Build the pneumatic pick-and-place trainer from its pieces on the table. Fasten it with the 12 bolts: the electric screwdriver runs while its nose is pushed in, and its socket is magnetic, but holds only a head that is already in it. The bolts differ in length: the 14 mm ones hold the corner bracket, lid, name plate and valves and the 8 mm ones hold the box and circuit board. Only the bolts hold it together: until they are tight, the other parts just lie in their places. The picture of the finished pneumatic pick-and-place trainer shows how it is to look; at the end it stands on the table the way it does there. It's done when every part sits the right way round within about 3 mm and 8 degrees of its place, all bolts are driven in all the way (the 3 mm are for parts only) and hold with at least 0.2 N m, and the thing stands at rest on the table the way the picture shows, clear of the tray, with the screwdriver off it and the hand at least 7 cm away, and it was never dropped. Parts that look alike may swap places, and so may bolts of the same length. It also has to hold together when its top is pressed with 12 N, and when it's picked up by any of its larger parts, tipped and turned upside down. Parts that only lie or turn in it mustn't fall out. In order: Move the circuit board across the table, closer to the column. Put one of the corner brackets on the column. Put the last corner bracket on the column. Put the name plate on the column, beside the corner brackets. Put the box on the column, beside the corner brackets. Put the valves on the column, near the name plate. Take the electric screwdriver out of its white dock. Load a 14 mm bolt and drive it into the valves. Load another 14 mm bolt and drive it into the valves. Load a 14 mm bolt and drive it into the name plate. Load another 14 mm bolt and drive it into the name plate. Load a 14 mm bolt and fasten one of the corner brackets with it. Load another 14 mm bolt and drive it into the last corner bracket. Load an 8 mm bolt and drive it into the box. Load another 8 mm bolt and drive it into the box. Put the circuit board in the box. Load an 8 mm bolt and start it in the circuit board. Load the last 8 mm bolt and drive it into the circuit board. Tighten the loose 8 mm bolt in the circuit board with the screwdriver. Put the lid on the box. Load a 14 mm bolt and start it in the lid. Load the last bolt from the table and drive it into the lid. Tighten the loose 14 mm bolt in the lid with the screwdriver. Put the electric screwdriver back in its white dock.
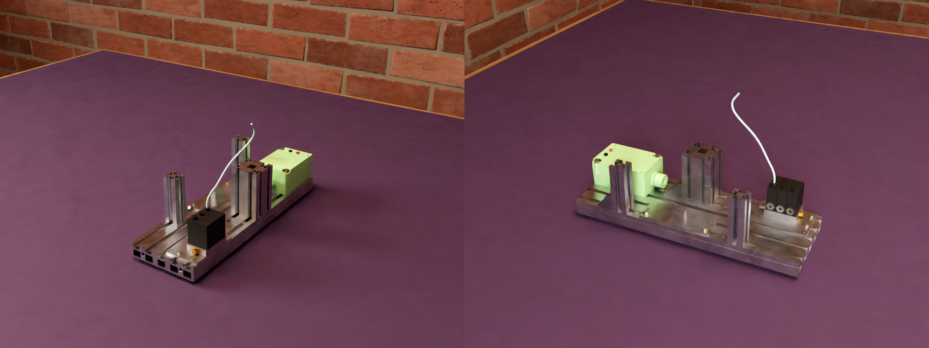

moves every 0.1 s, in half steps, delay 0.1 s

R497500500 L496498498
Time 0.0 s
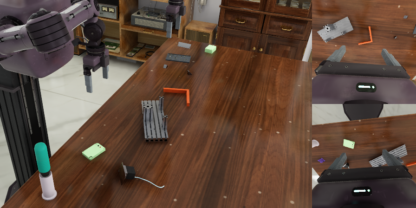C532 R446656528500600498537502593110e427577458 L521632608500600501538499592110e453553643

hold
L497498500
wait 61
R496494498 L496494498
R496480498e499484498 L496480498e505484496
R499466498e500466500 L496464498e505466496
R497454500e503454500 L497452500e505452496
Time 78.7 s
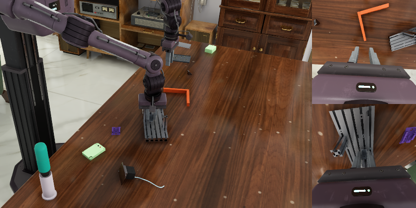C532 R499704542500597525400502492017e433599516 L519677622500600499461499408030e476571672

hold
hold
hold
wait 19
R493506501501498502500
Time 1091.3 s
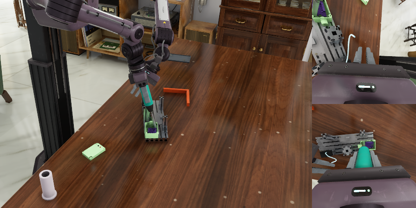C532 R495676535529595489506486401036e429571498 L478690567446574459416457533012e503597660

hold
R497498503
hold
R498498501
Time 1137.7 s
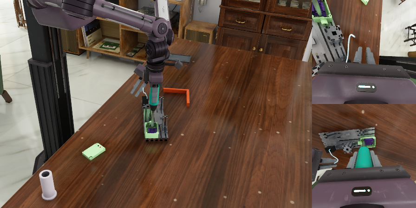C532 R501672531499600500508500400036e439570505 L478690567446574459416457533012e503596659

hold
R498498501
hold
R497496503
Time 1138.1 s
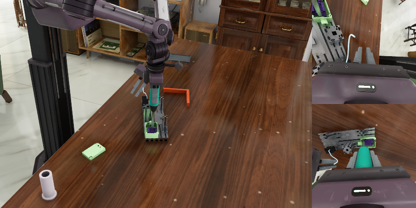C532 R501673531499600500508500400036e439570505 L478690567446574459416457533012e503596659

R495494504
R494494502
hold
R496496501
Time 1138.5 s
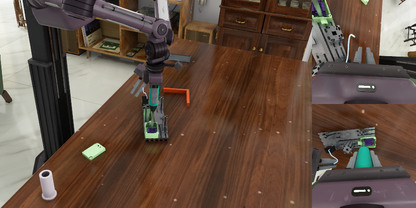C532 R500673531499600500508500400036e439570505 L478690567446574459416457533012e503596659

R494496502
hold
R495494504
R494494502
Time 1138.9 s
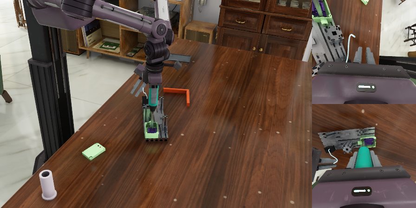C532 R500673531500600500508500400036e438570505 L478690567446574459416457533012e503596659

hold
R494496502
hold
hold
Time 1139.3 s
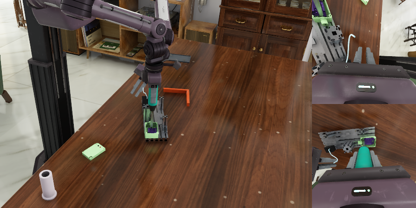C532 R500673531500600500508500400036e438570504 L478690567446574459416457533012e503596659

hold
hold
hold
hold
hold
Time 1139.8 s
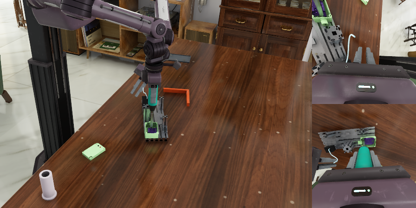C532 R500673531500600500508500400036e438570504 L478690567446574459416457533012e503596659

hold
hold
hold
hold
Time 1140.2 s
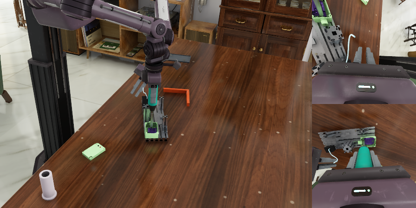C532 R500673531500600500508500400036e438570504 L478690567446574459416457533012e503596659

hold
hold
hold
hold
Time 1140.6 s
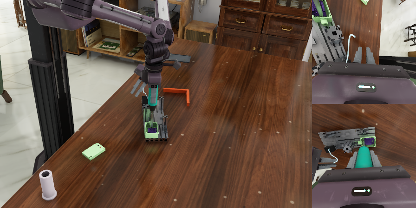C532 R500673531500600500508500400036e438570504 L478690567446574459416457533012e503596659

hold
hold
hold
hold
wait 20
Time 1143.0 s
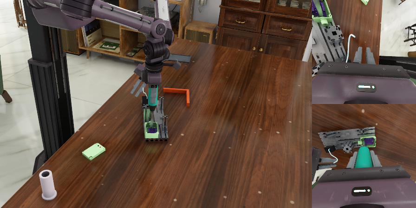C532 R500673531500600500508500400036e438570504 L478690567446574459416457533012e503596659

hold
hold
hold
hold
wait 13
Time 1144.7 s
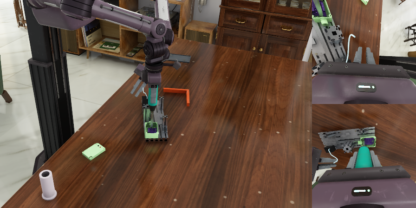C532 R500673531500600500508500400036e438570504 L478690567446574459416457533012e503596659

hold
hold
hold
hold
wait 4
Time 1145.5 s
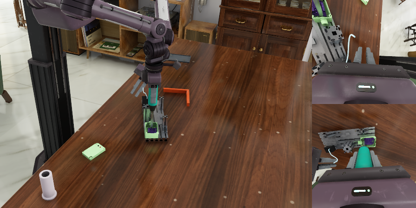C532 R500673531500600500508500400036e438570504 L478690567446574459416457533012e503596659

hold
hold
hold
R494496502
hold
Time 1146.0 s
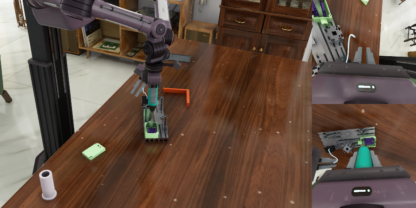C532 R500673531500600500508500400036e438570504 L478690567446574459416457533012e503596659

hold
R494496502
hold
hold
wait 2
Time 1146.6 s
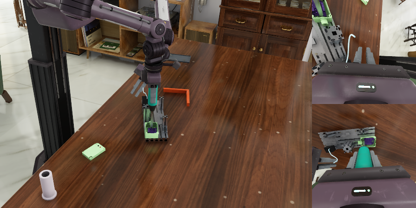C532 R499673531501600500508500400036e437570504 L478690567446574459416457533012e503596659

hold
hold
hold
hold
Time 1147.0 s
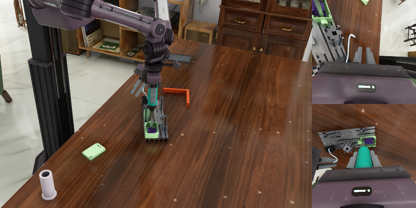C532 R499673531501600500508500400036e437570504 L478690567446574459416457533012e503596659

hold
hold
hold
hold
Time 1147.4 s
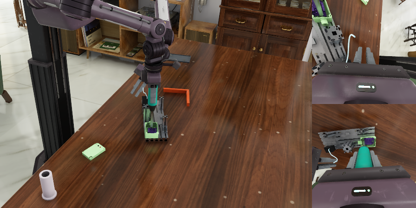C532 R499673531501600500508500400036e437570504 L478690567446574459416457533012e503596659

hold
hold
hold
hold
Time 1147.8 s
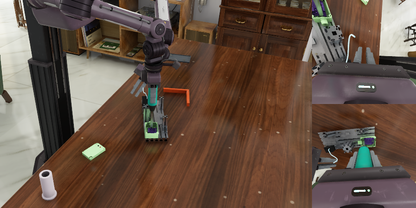C532 R499673531501600500508500400036e437570504 L478690567446574459416457533012e503596659

hold
hold
hold
hold
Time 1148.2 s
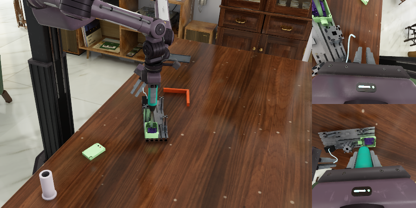C532 R499673531501600500508500400036e437570504 L478690567446574459416457533012e503596659

hold
hold
hold
hold
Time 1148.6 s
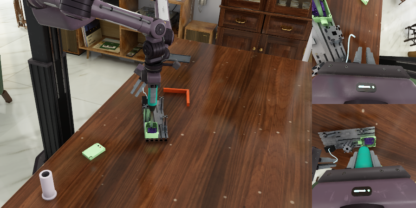C532 R499673531501600500508500400036e437570504 L478690567446574459416457533012e503596659

hold
hold
hold
hold
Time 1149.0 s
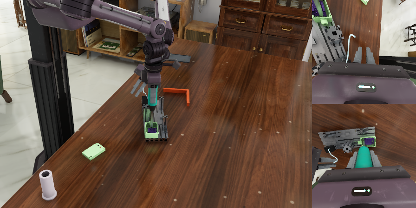C532 R499673531501600500508500400036e437570504 L478690567446574459416457533012e503596659

hold
hold
hold
hold
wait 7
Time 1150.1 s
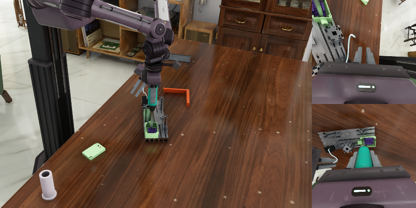C532 R499673531501600500508500400036e437570504 L478690567446574459416457533012e503596659

hold
hold
hold
hold
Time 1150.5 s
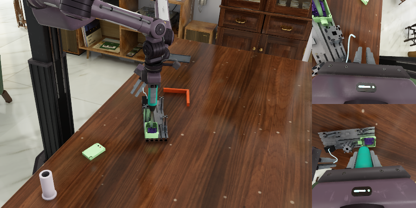C532 R499673531501600500508500400036e437570504 L478690567446574459416457533012e503596659

hold
hold
hold
hold
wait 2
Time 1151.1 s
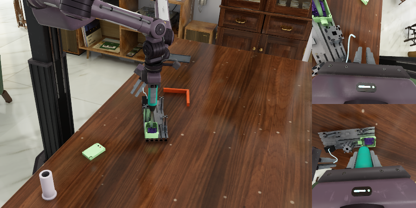C532 R499673531501600500508500400036e437570504 L478690567446574459416457533012e503596659

hold
hold
hold
hold
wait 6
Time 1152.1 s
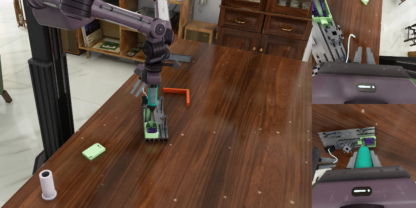C532 R499673531501600500508500400036e437570504 L478690567446574459416457533012e503596659

hold
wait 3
R498496501
R501496502
R503496503
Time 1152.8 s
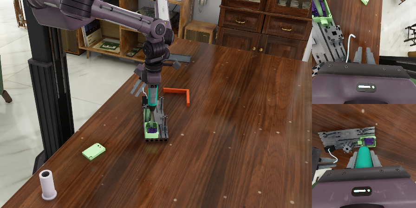C532 R499673531500600500508500400036e438570504 L478690567446574459416457533012e503596659

R504494502
R503490500
R501486502
R501482502
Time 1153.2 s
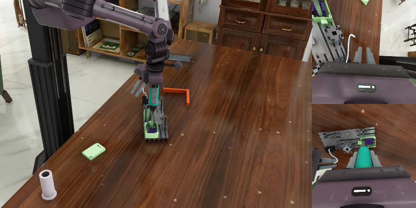C532 R500673531499600500508501400036e439570505 L478690567446574459416457533012e503596659

R500480503
R498478501e501486504
R498476501
R497482503
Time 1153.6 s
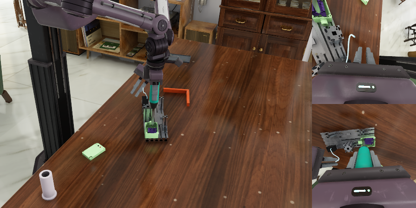C532 R501669531499600500508500400036e438568505 L478690567446574460416457533012e503597659

R497490503
R498496501
hold
hold
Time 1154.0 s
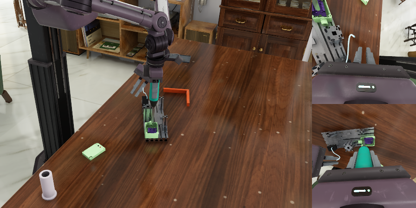C532 R501667531499600500508500400036e438567505 L478690567446574459416457533012e503597660

hold
hold
hold
hold
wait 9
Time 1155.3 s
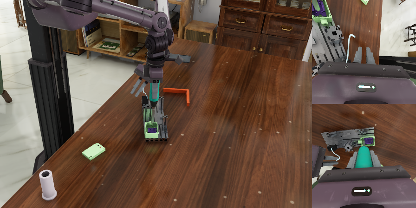C532 R501667531499600500508500400036e438567505 L478690567446574459416457533012e503597660

hold
hold
hold
hold
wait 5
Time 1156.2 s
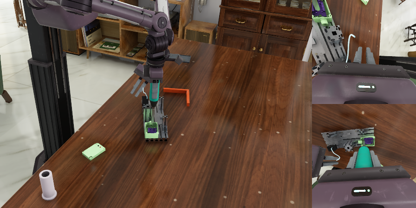C532 R501667531499600500508500400036e438567505 L478690567446574459416457533012e503597660

hold
hold
hold
hold
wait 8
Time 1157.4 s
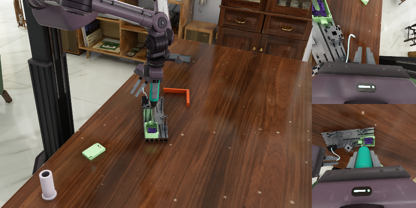C532 R501667531499600500508500400036e438567505 L478690567446574459416457533012e503597660

hold
hold
hold
hold
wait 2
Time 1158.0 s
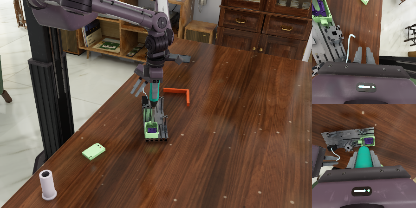C532 R501667531499600500508500400036e438567505 L478690567446574459416457533012e503597660

hold
hold
hold
hold
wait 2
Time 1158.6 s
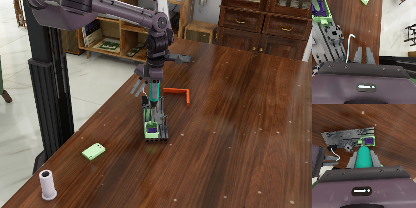C532 R501667531499600500508500400036e438567505 L478690567446574459416457533012e503597660

hold
hold
hold
hold
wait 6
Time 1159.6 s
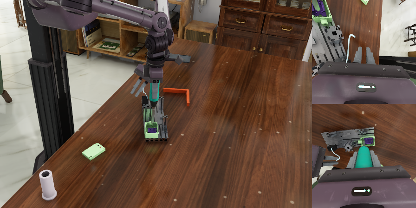C532 R501667531499600500508500400036e438567505 L478690567446574459416457533012e503597660

hold
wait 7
R498492501 L500496503502498499500
R498480501 L504486505507494502500
R497466503 L508472506514486504500
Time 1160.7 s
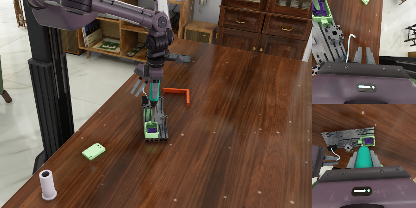C532 R501667531499600500508500400036e438567505 L479689567447574460416457532012e503596660

R495452504 L519452510527474503500
R493446501 L530440516538462504500
R482458492500506500500 L534450518542454506500
R467480480500514500500 L535466520545448506525
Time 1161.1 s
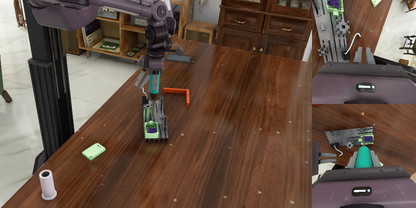C532 R500657530500600500507500400036e436563504 L484679569452581465414449501012e505591661

R450504464500524500500 L535482520545446503500
R437520448500532500500 L535492520544446502500
R426528442500536500500 L535500520543444500500
R425528443500534500500e433518465 L535502520540442497500
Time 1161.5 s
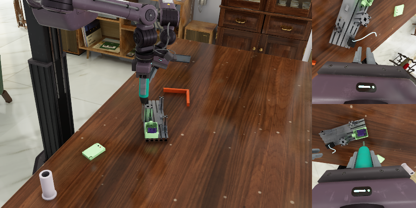C532 R489659521500600501487501401036e425564497 L492676573462589476426455450021e505587659

R433524449500530500500 L535502523537442494500e497490471
R446518462500526500500 L538502523536442493500
R464512476498518501500 L538508523533440493500
R478508487498510501500 L535514523532440491500e494496466
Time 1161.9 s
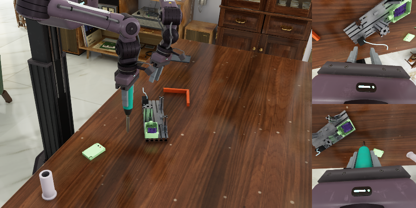C532 R475665510500600501466501406036e411567490 L501677577473596489457478413037e504585654

R490500495 L531516518526448491500e494490463
L526518515521458490500
L515514511515472493500
L507508508507484496500e496496483
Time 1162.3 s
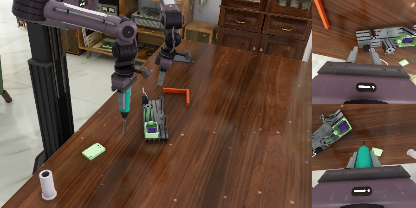C532 R473666509500600500463500407036e408568489 L508681580482598499491497400037e503585648

Re504502502 L502502506503492497500
hold
hold
hold
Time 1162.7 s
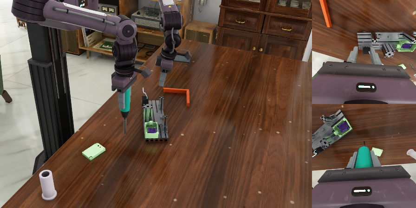C532 R473666509500600500463500407036e408568489 L508681581484599500497500400037e503583646

hold
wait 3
L498500504
hold
B501497500
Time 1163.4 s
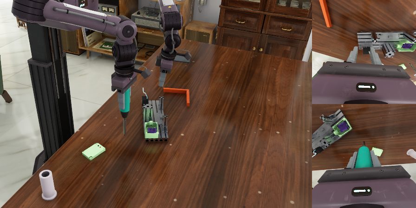C532 R473666509500600500463500407036e408569489 L508682581484599500496500400037e503583646

B502489500
B504478500
B506468500
B509459499
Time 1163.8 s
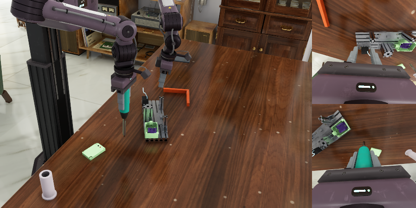C532 R473666505500600500463500407036e407569485 L508682577483599500497499400037e502583642

B510453499
B510449499
B511447499
B511447499
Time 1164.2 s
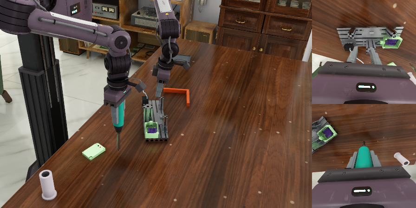C532 R469667483500600500463500407036e403569464 L504682555483599500496500400037e499583621

B510450500
B509455500
B508462499
B506471499
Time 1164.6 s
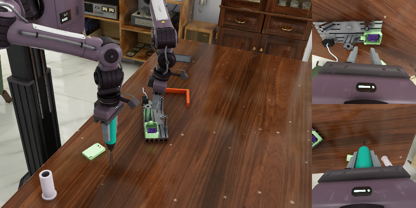C532 R465667461500600501463501407036e399569442 L500682532484599500496500400037e495583599

B504481500
B502491500
hold
R500494506
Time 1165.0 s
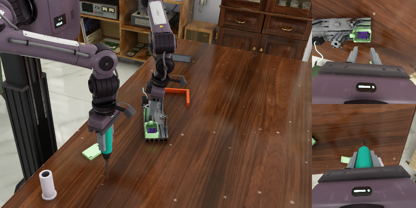C532 R463666451500600500463500407036e398568432 L499682523484599500496500400037e494583590

hold
hold
hold
hold
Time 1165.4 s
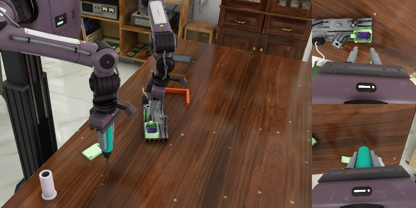C532 R463666452500600500463500407036e398569433 L499682524484599500496499400037e493583589

L498498504
hold
hold
hold
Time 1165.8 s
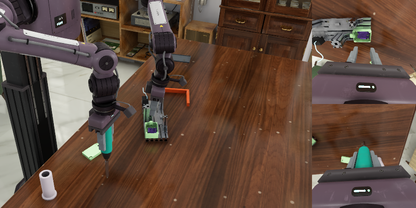C532 R463666452500600500463500407036e397569433 L499682523484599500496500400037e493583589

hold
hold
hold
hold
